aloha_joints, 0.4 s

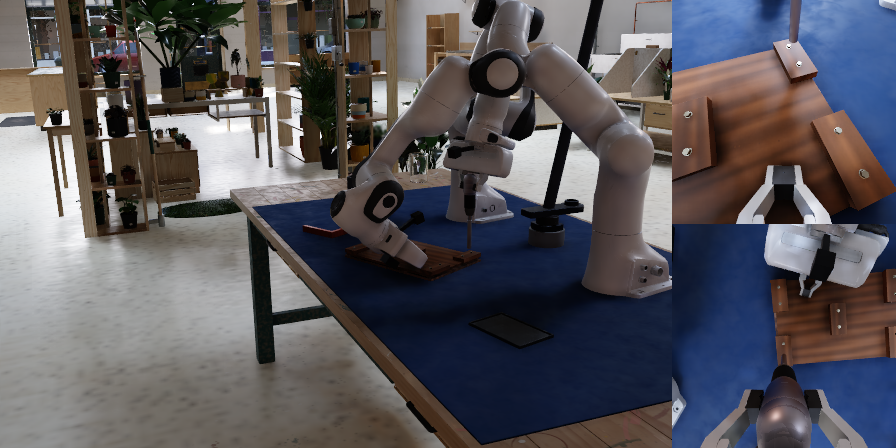R joints -10 -20 78 150 9 20 41, 286 64 213, 34 13 -93, 35 -94 0, 34. L joints 31 43 -3 104 27 79 16, 447 69 30, -77 -7 -64, -10 100 0, 0. Camera 1181 1678 610, -30 -92 -26, -95 32 -3
[0.534, 0.756, -0.057, 1.821, 0.471, 1.384, 0.276, 0.00, -0.176, -0.344, 1.361, 2.620, 0.162, 0.347, 0.718, 0.43]

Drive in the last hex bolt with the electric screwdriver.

[0.535, 0.762, -0.057, 1.824, 0.471, 1.376, 0.275, 0.00, -0.150, -0.354, 1.362, 2.648, 0.175, 0.335, 0.732, 0.00]
